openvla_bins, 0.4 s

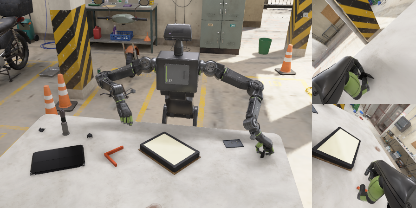R -174 124 1878, 1 88 47, 49 40 -77, 17, tips 17 24 106, 17 70 108, 6 44 74, -10 40 66, -21 39 59. L 650 307 1828, 1 88 47, -96 -12 25, 5, tips 17 -33 106, 18 -62 108, 6 -44 73, -10 -41 65, -21 -39 59. Base. Camera 1147, -1 -88 -47

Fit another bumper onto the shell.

128 128 128 128 128 128 45 128 128 128 128 128 128 128 128 128 128 128 128 128 128 128 127 120 131 127 66 94 0 129 124 126 129 131 127 128 128 126 128 128 126 128 128 127 128 128 128
